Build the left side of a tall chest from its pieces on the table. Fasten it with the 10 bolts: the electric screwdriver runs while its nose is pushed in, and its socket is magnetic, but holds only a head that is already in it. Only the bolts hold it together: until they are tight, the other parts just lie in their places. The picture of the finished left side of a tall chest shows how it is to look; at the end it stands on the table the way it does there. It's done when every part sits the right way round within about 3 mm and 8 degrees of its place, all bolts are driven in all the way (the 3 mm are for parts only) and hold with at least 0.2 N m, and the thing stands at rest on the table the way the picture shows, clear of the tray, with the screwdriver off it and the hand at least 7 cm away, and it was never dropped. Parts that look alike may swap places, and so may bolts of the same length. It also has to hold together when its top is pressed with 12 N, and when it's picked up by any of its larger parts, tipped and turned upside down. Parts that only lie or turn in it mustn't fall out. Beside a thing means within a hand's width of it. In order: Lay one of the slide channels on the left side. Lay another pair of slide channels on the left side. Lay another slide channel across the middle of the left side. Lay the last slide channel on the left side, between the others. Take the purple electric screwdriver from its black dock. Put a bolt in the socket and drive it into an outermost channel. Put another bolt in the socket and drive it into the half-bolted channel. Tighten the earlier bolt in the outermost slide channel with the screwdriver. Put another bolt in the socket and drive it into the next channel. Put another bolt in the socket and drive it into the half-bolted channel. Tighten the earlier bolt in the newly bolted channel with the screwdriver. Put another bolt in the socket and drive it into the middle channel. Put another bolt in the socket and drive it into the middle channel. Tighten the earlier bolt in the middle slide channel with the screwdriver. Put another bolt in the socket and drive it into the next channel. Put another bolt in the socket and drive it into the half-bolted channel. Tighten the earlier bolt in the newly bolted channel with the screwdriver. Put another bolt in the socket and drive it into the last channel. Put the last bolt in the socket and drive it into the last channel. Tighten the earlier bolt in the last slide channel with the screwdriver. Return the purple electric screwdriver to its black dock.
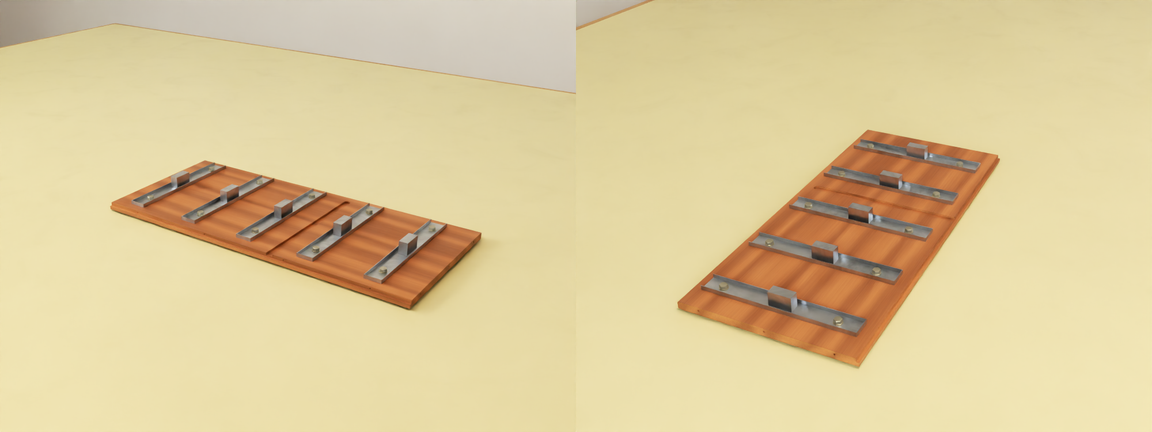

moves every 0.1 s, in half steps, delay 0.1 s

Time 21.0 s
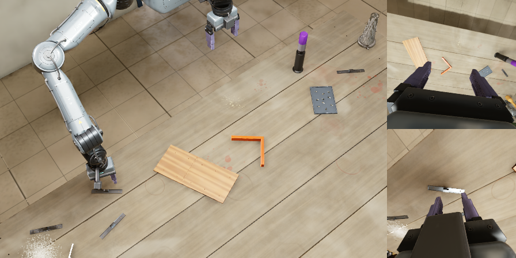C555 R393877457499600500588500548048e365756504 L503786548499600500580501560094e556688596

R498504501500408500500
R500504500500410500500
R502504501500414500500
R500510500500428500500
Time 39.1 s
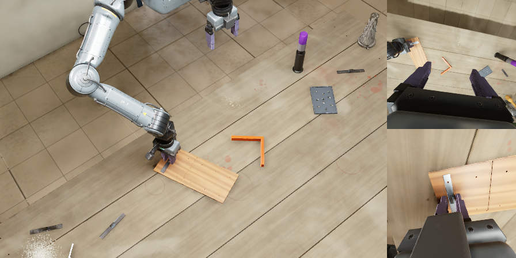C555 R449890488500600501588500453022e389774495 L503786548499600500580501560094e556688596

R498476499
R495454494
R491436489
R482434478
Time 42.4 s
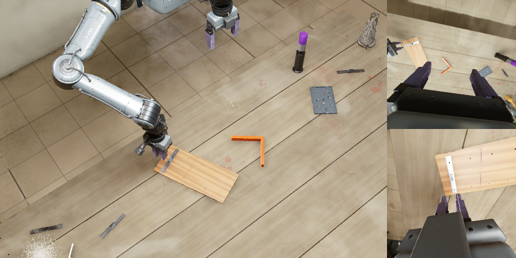C555 R443871482500600500588501453022e380764495 L503786548499600500580501560094e556688596

B508493500
B517485500
B526476500
B534469500
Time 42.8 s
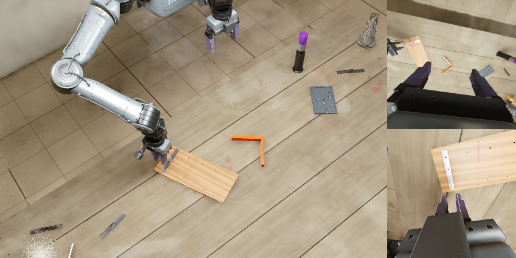C555 R442871473500600500588501453022e379764486 L503786539499600500580501560094e555688587

B540463500
B544460500
B545459500
B545459500
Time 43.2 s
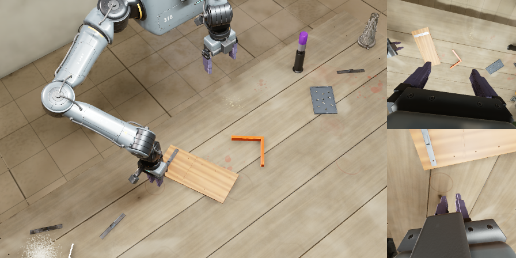C555 R440871446500600500588500453022e377764460 L500786513499600500580501560094e553688561

B542461501
B538465501
B532471500
B524478500
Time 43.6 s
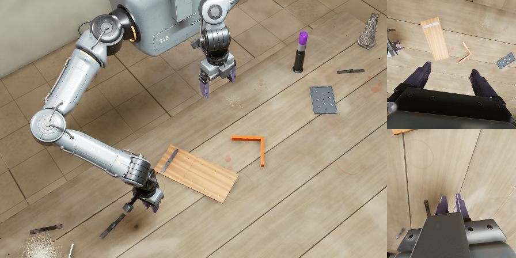C555 R438870423500600500588500453022e375764437 L498786489499600500580501560094e551688538

B516486500
B507494500
hold
hold
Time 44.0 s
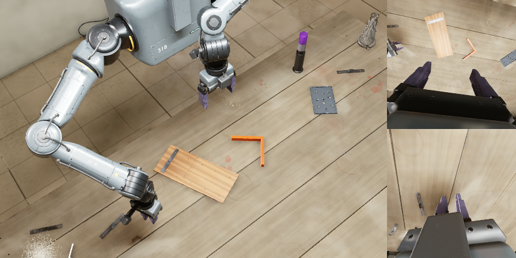C555 R438871418500600501588501453022e375764431 L498786484499600500580501560094e550688532

hold
hold
hold
hold
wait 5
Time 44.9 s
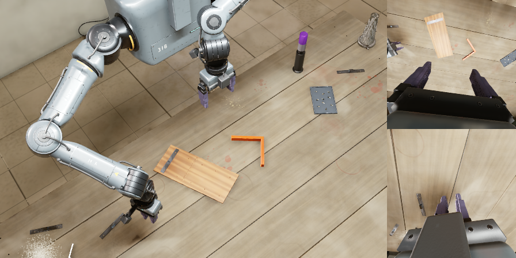C555 R438871417500600500588501453022e375764431 L498786484499600500580501560094e550688532

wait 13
R494502500500500500514 L505504504500496500460
R481504501500502500500 L515510513500488500460
R462506501500506500500 L528518523500478500460
R437510500500508500500 L542526534500466500500
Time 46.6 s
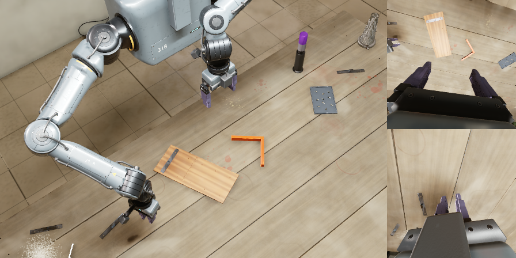C555 R433871418500600500587501451035e372763433 L502788486499600500574501568093e554690534

R418516500500510500500 L556534544500456500500
R406518499500512500500 L568540552500448500469
R400518499500512500500 L572542558500444500500
R398518498500512500500 L572544558500444500500e557528555
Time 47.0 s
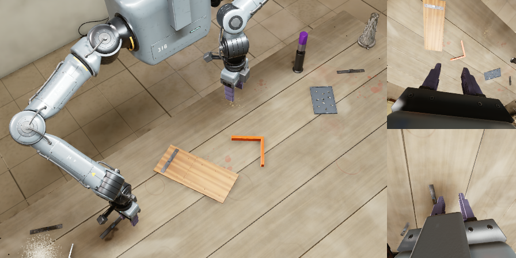C555 R413875418499600500583501444036e359758440 L516797497498600499542501591048e568696543

R410524500500512500500 L572544558500444500500
R431532500500510500500 L572542558500442500500
R458536502 L572542558502444499500
R481532501 L572544558502444499500
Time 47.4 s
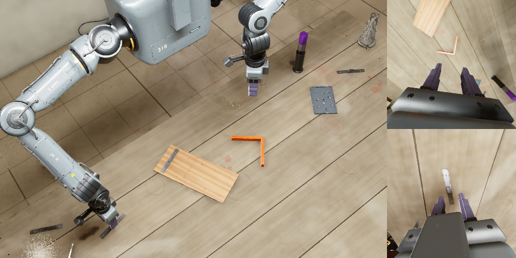C555 R397882418499600501579501438036e354756444 L533806510499600499499501600048e580704557

R494520500 L574546558501442498500e541542579
R500508500 L574544560500442500500
R500502500 L570544559500444500500e536566595
L572544559501444498500
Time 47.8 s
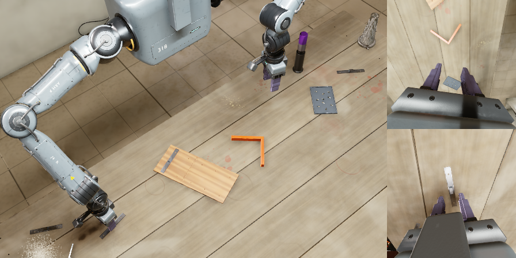C555 R397885418499600501579501438036e355758444 L549817523499600499456501590048e589717577

L572544559501444498500
L572544558501444498500
L572544558501442498500
L572544558500442500500e488566595
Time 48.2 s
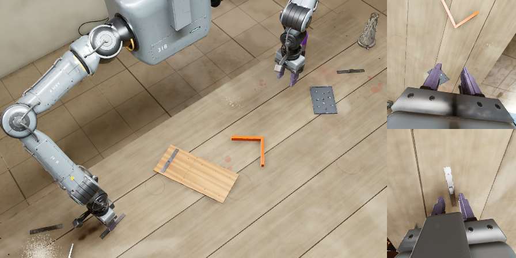C555 R397885418499600501579501438036e355758444 L568828538500600499418500557048e591730599

L573544556500444500500
L574544558501444498500e476556580
L574544558501442498500
L572544558501444498500
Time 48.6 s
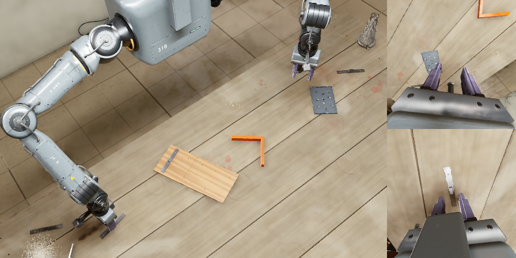C555 R396885418499600501579501438036e355758444 L583837549500600499402500521048e586743617

L573544556501444498500
L572544558500442500500
L572542558500442500500
L572542558501444498500
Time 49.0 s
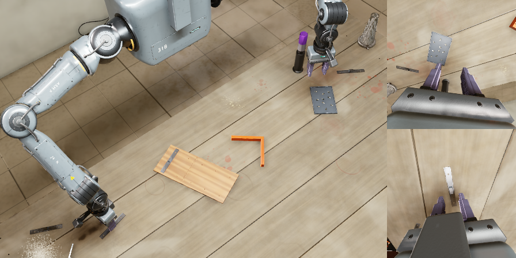C555 R397885418499600501579501438036e355758444 L599847562500600500403500477048e581747626

L572542558501444498500
L570542557501444498500
L573542556501444498500
L575542556501444498500
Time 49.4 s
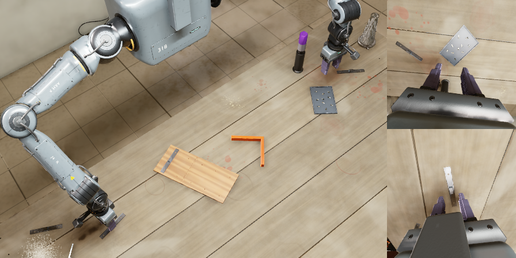C555 R396885418499600501579501438036e355758444 L618858576501600500426501433048e581749627

L574544558499442498500
L572544558498442499500
L572544558500444500500e519514466
Re500496500 L575542556501444498500
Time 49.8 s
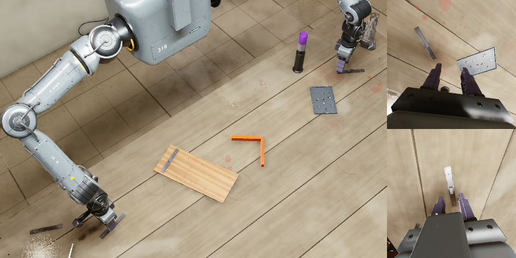C555 R397885418499600501579501438036e354758444 L634868589500600500462500407048e585750620

L570542557501444498500e518530455
L567540554501448498500
L558550555502450501500
L548548535501464498500
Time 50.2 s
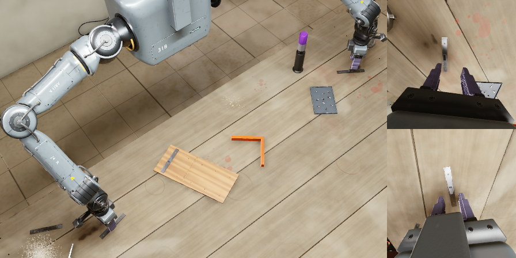C555 R397885418499600501579501438036e355758444 L648877601500600501499501400048e589759608

L530544518501478498500
L512536510500490500500
L503522503
L502510501501500498500
